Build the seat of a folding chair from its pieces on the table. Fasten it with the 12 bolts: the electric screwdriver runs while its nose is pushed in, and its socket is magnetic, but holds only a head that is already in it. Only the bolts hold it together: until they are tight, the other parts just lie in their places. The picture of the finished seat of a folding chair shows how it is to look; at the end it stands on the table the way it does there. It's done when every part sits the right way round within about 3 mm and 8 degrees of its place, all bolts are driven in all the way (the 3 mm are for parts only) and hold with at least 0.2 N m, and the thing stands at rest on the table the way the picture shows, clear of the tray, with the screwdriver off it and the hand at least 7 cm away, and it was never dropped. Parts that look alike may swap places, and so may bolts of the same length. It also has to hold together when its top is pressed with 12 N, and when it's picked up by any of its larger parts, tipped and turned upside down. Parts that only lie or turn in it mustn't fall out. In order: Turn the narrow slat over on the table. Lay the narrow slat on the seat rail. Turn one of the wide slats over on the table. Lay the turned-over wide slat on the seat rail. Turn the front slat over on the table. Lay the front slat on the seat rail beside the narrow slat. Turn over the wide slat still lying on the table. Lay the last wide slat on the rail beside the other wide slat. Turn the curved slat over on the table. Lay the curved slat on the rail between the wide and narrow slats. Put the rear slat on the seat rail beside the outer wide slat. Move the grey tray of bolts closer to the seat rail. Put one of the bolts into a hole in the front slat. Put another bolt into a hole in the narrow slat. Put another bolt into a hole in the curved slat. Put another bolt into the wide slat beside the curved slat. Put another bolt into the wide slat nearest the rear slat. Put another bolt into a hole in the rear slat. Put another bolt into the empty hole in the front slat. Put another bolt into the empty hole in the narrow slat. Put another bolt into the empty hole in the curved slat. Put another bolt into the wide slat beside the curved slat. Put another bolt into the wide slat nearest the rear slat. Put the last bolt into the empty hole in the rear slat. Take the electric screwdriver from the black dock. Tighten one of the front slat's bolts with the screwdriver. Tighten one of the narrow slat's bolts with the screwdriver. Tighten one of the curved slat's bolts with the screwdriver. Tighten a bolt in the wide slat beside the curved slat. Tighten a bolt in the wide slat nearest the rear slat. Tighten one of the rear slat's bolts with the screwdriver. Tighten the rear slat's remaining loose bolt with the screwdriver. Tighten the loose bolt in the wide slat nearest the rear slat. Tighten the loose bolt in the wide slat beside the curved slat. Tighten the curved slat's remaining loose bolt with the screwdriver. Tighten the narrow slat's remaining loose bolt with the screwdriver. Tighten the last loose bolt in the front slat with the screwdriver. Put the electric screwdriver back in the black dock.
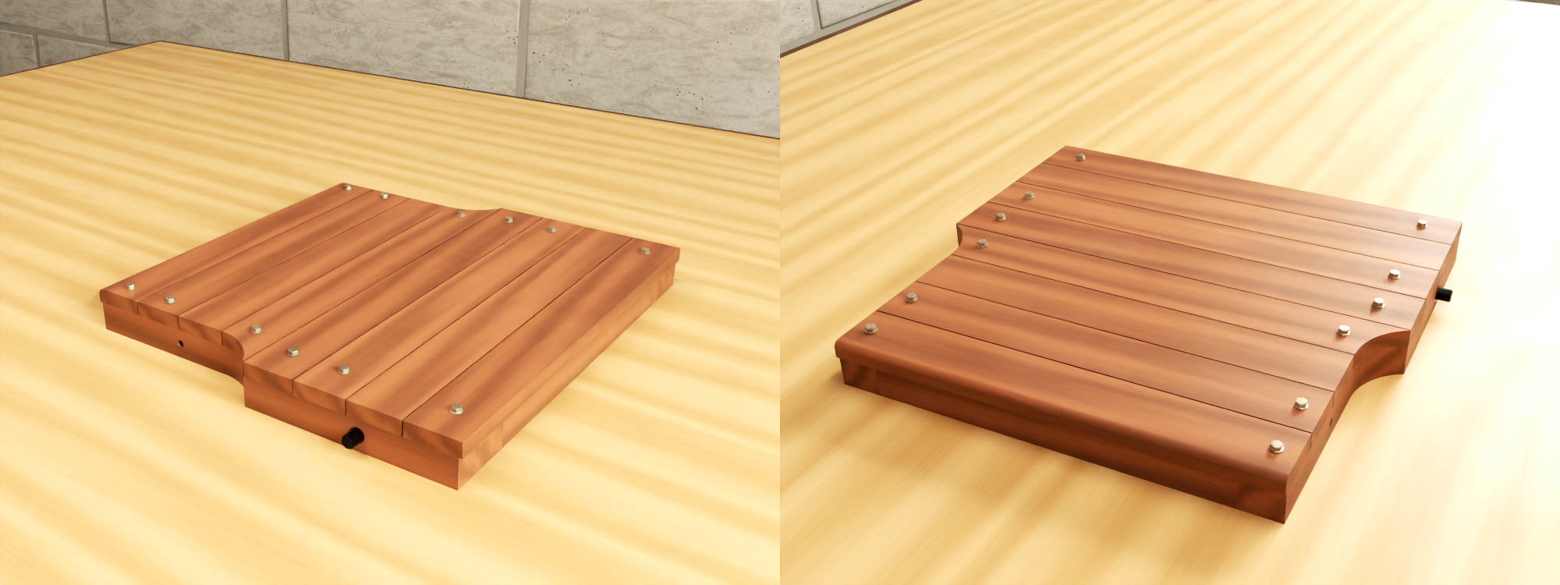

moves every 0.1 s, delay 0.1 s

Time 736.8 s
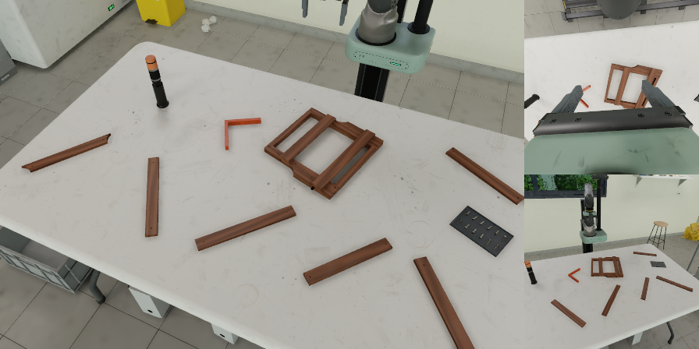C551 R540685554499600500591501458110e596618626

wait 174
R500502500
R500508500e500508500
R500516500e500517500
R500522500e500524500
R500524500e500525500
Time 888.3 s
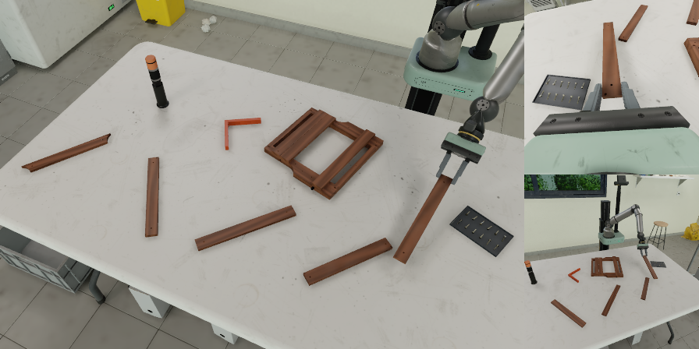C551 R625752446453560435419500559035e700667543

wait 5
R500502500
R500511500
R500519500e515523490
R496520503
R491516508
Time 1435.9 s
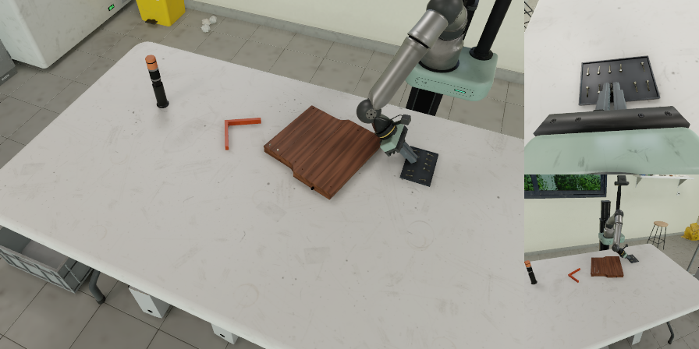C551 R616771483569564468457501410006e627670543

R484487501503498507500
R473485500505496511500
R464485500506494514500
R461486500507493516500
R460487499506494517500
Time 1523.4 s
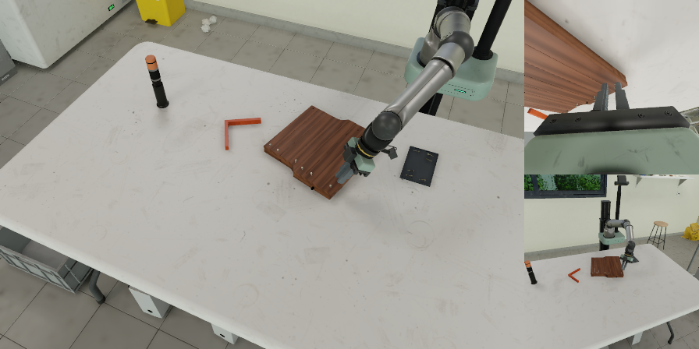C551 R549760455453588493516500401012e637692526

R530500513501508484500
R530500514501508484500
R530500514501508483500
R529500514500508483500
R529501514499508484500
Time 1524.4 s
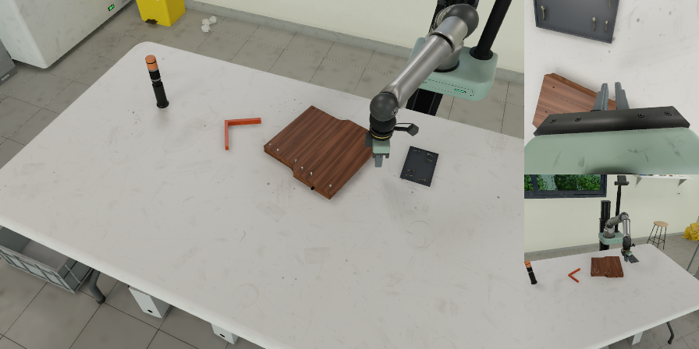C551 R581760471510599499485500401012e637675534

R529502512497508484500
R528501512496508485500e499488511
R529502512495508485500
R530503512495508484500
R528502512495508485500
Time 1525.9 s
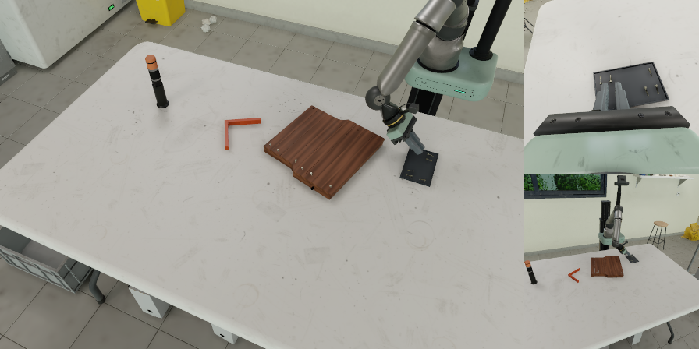C551 R621765487566565462449501414012e631661550

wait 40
R501501500
R506505497500502500500
R511510494500503500500
R512510494
R510509495500502500500
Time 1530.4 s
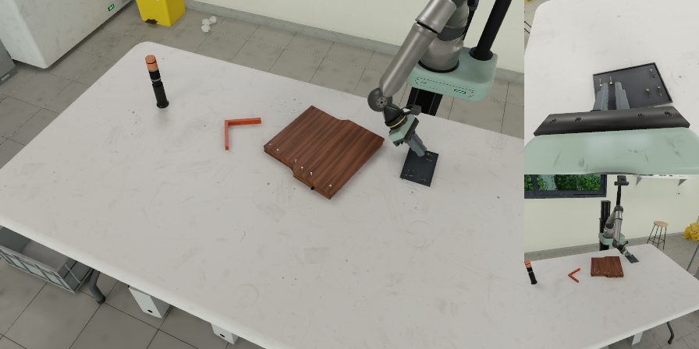C551 R623767486565565460447501415012e631661549

R509508495
R508507496
R505504497e504503495
hold
hold
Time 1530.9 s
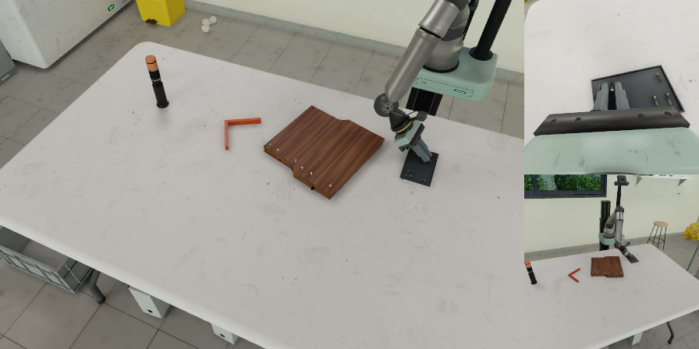C551 R627771484564565459446501416012e633663547

hold
R500502501501500500488
hold
hold
hold
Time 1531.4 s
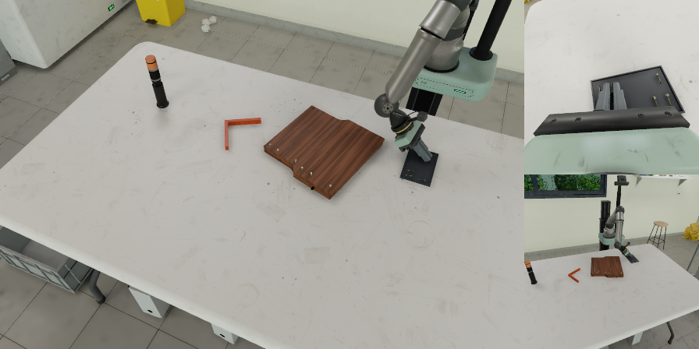C551 R628771484565564459446501416006e633663546

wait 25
R500499500
R500495500
R497491502501500502500
R490489507502500504500
R481487513505499507500
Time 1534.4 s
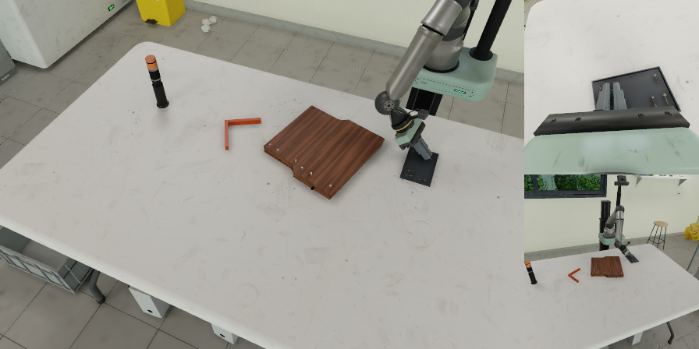C551 R627768485563566460446501416006e634661547

R471484519508499511500
R464483523509500514500
R461484525510500515500
R461487525510500516500
R461488525510500516500
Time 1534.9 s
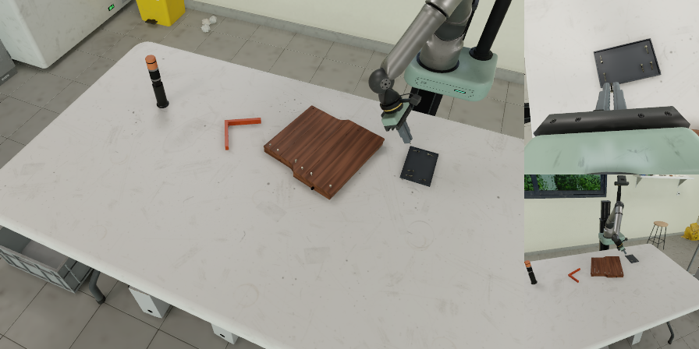C551 R609760496546584472446501416006e639654554

R461489525511500515500
R461492525511500515500
R461494526510500516500e509498498
R461495527510500516500
R461497527511500516500
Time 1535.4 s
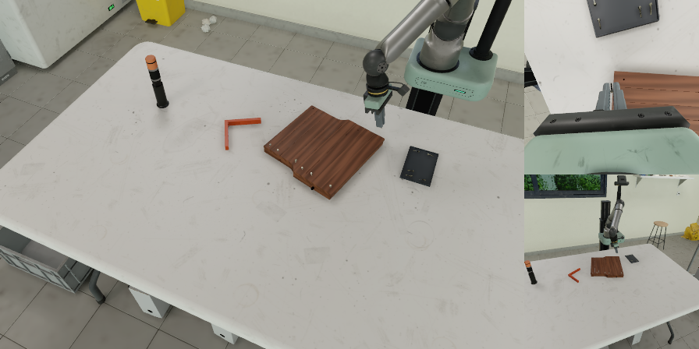C551 R589755509522597487446501416006e643650556

R460498527511500515500
R461499526510500515500
R460500527510500516500
R461501526510500516500
R460502525511500516500
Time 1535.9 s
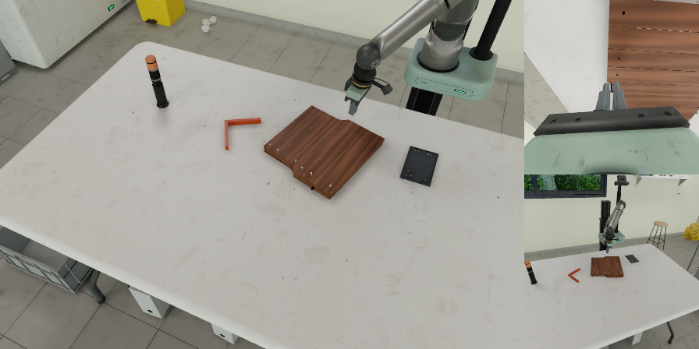C551 R567753523493600505445501416006e645652553

R460503526511500516500
R461506526510500515500
R462508525510500515500
R464510523510499515500
R472512518508499512500
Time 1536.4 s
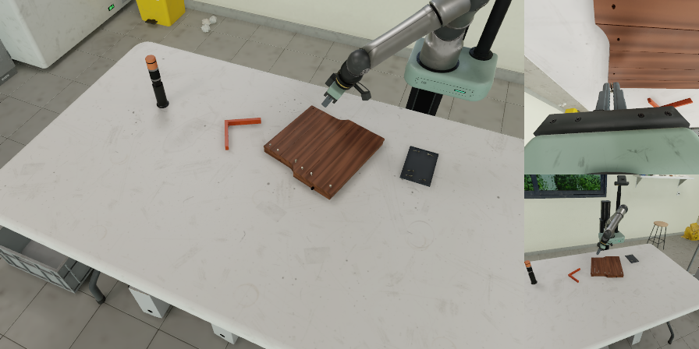C551 R545755537465591524445501416006e644660544

R484514511504500507500
R494512505
R499507502
hold
hold
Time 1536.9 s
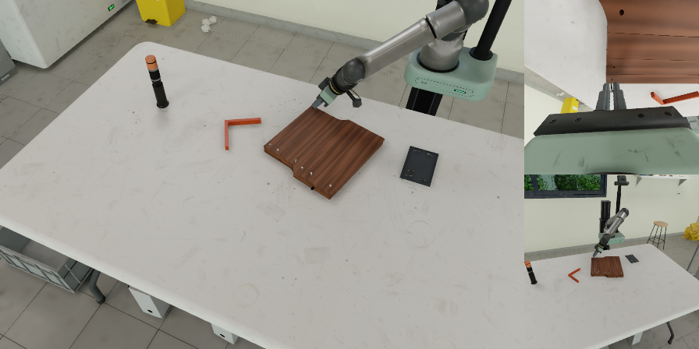C551 R537761543455584530445500416006e643667538

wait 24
R500500499
R499502499
R499503499
R499503499
R500502499
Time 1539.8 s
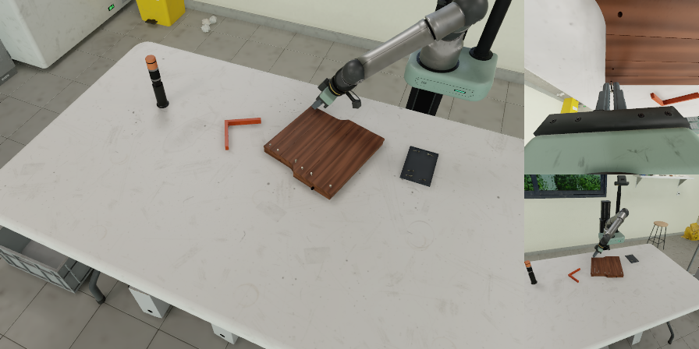C551 R537761542455584530445500416006e642668538

R500502500
R500502501
hold
R500501500
hold
R500501500
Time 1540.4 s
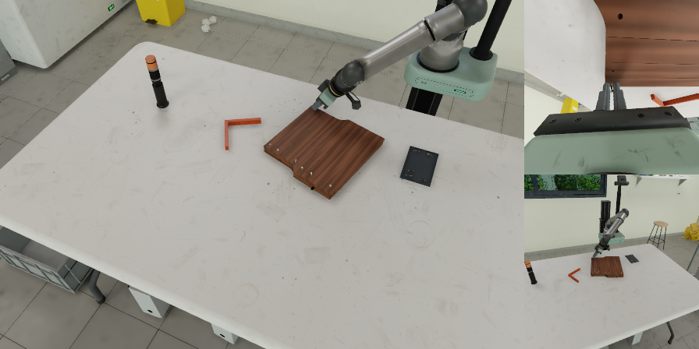C551 R537762542455584530445500416006e642669538

R500502500
R500502500
R501502500
R501502500
hold
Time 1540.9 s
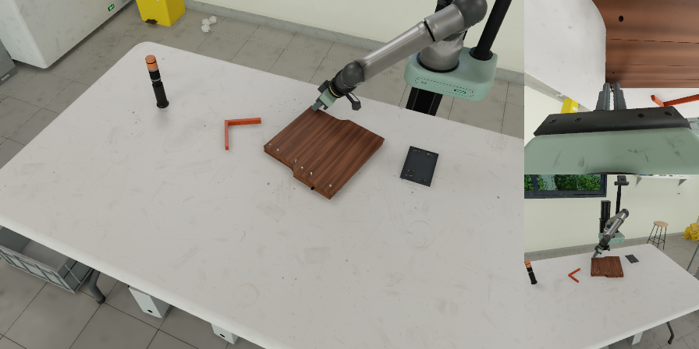C551 R537763542455584530445500416006e642669537

R500501500
hold
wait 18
R500500500500500500515
R500500500500500500506
hold
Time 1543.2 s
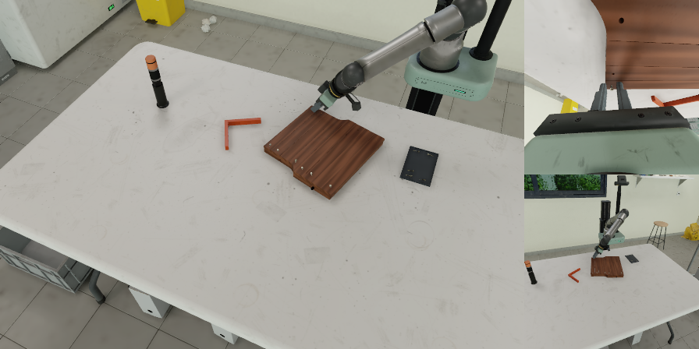C551 R537764542455584530446500416018e642669537

hold
hold
hold
hold
hold
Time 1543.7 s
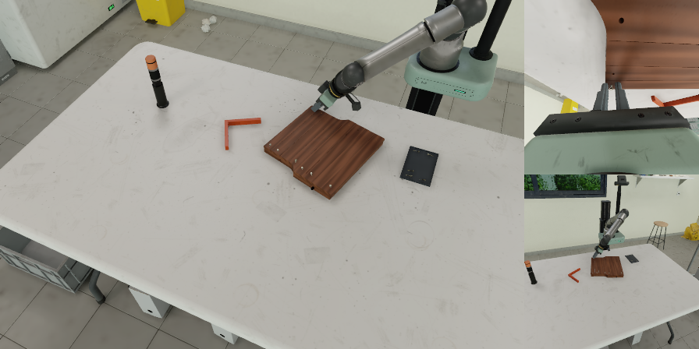C551 R537764542455584530446500416012e642669537

hold
hold
hold
hold
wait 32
R500497500
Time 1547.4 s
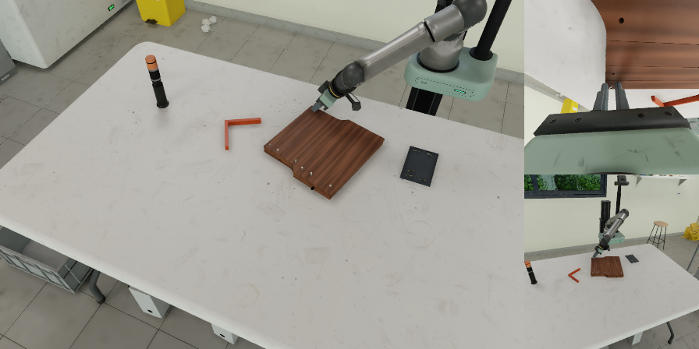C551 R537764542455584530446500416012e642669537

R500493500
R504490497499499498500
R511490493497499495500
R520490487495498492500e505483513
R529490480493497488500
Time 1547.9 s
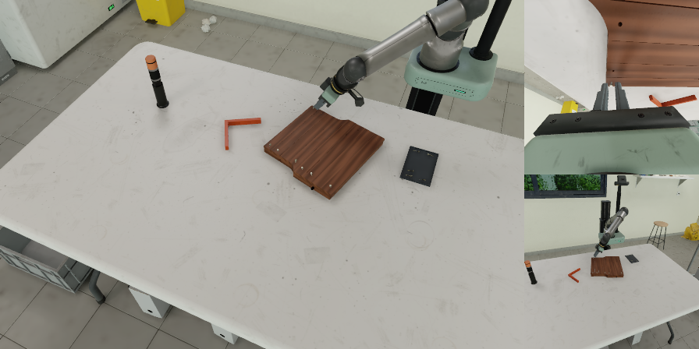C551 R540760540459587527446500416012e642665540

R534490476491497485500
R535491477491497485500
R536494478491496485500
R537496478491496484500
R536497478492497484500
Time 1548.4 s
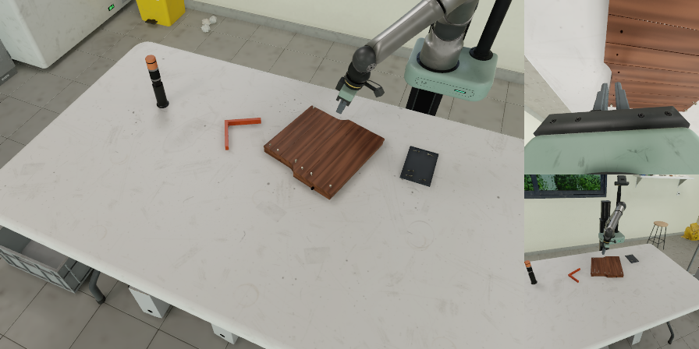C551 R557756529480597512452500412012e644654551

R536498478492497484500
R536500479492496484500
R535501479492496483500
R536501477492497483500
R536501478493497484500
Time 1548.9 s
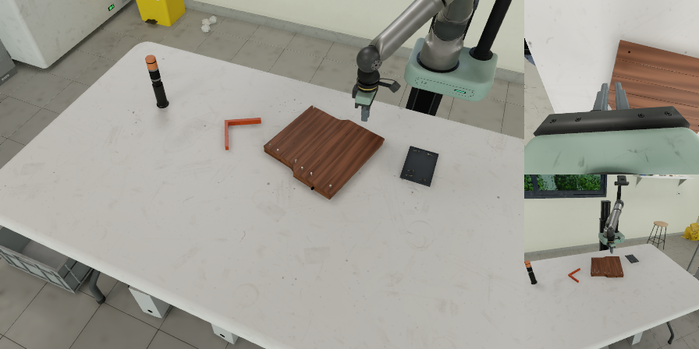C551 R579755516513599495459501409012e641651557

R536503479493496484500
R536505480493496483500
R535506480493497483500e491508493
R534506479493497483500
R535508479494497483500
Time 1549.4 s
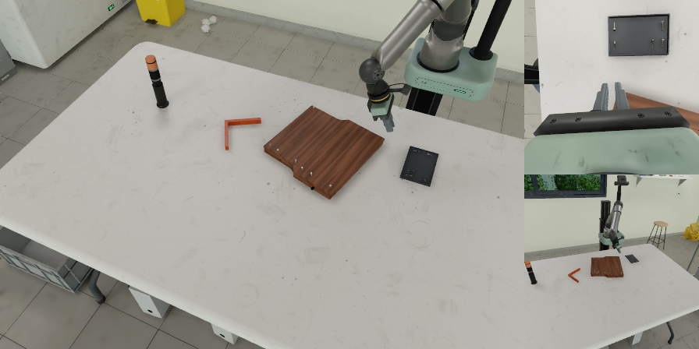C551 R600757504543589485465501406012e637653556

R534510480494497483500
R535512480494496484500
R533513481494496484500
R528511483496497486500
R518508488497499490500
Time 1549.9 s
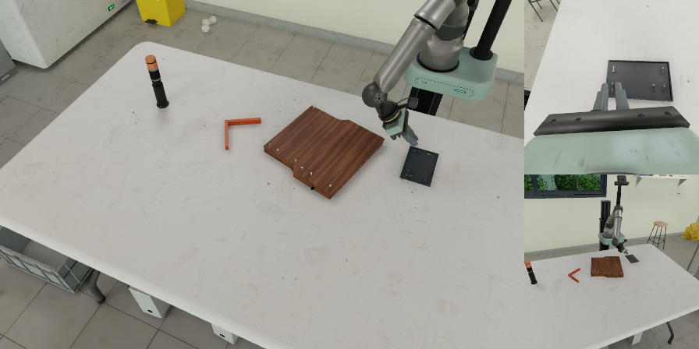C551 R617763494567572481472501404012e631661550

R511503494498499495500
R504501498499500498500
hold
hold
hold
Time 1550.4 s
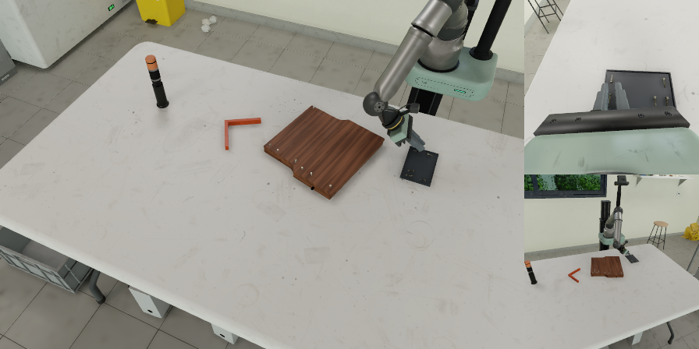C551 R623765491574564480473501404012e628664547

R500500500
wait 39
R504503499
R509508498
R512510497
R513508497500501500500
R512506497
R510504498
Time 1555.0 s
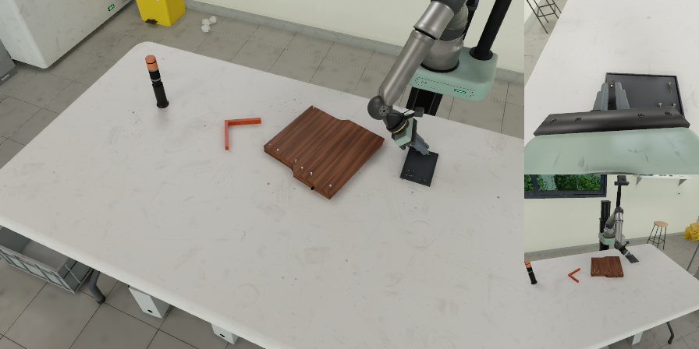C551 R627768490574565479472501404012e630665546

R505503498
R502501497
R500500497
R500500497
hold
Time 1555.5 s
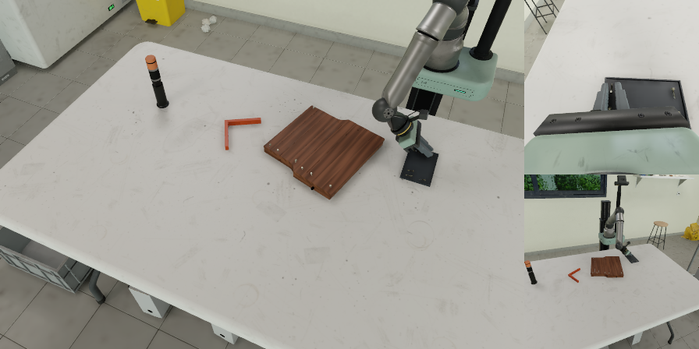C551 R630770489573565479472501404012e631665545

R500500499
hold
R500502500
R500504500
R500504500
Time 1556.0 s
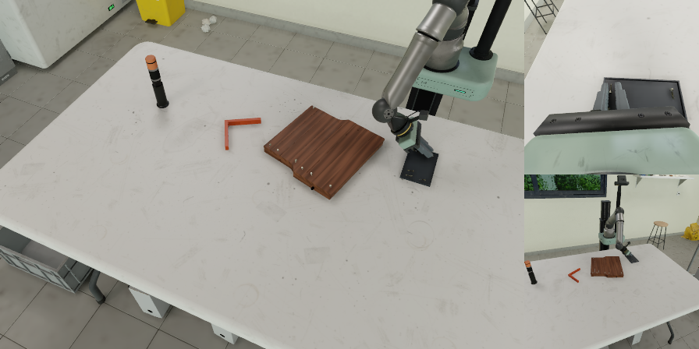C551 R630770488573565479472501404012e630666545

hold
hold
R500500500500500500488
hold
hold
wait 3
